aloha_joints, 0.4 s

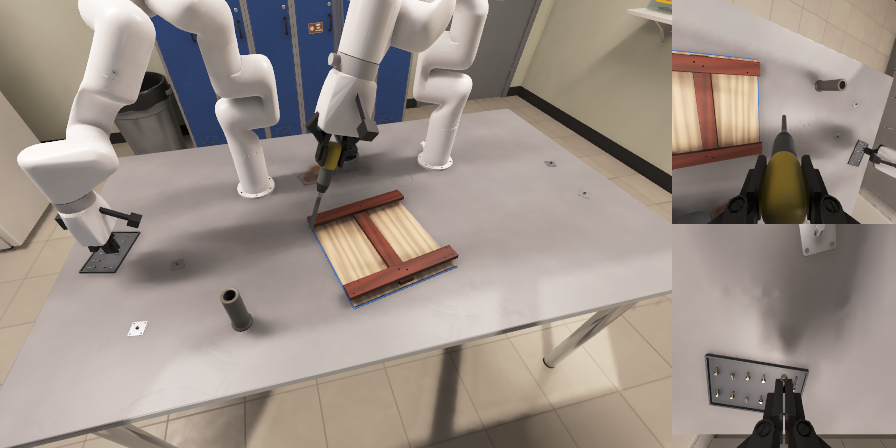R joints 4 16 -58 135 15 36 -152, 308 -696 75, -4 -7 -100, 100 -7 -4, 2. L joints 33 4 18 105 6 52 61, 409 -129 319, 15 -33 -93, 19 -92 35, 34. Camera 939 -231 658, -69 14 -71, 22 98 -2
[0.584, 0.061, 0.314, 1.831, 0.099, 0.900, 1.072, 0.39, 0.064, 0.273, -1.008, 2.363, 0.269, 0.620, -2.647, 0.02]

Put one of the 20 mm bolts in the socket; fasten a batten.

[0.601, 0.064, 0.328, 1.868, 0.106, 0.799, 1.130, 0.00, 0.184, 0.175, -0.969, 2.341, 0.180, 0.884, -2.526, 0.00]
